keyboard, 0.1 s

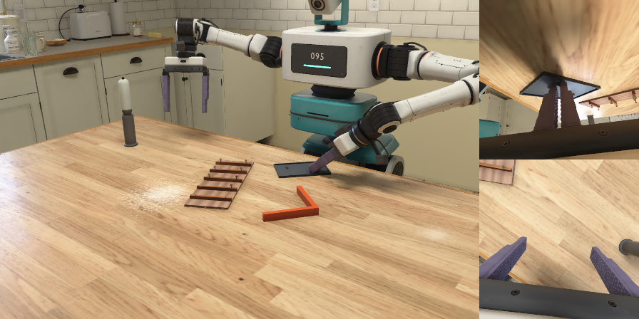R -191 387 1516, -5 97 -23, -97 0 23, 117. L 196 495 1237, -56 67 49, -66 0 -75, 6. Base. Camera 1275, -1 35 94, 100 3 0

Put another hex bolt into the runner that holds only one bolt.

L> r2 x3
